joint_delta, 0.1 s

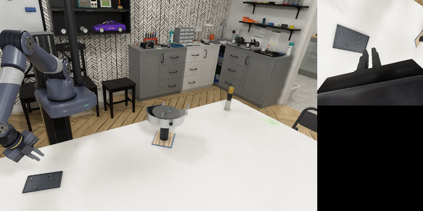R joints 41 62 66 19 77 -61, 457 -252 155, -10 49 -87, -19 85 50, 12. Torso joints 586. Base. Camera 1276 -364 776, -64 61 -46, 67 74 5

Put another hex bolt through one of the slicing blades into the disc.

R524544456531542652500 B500500500
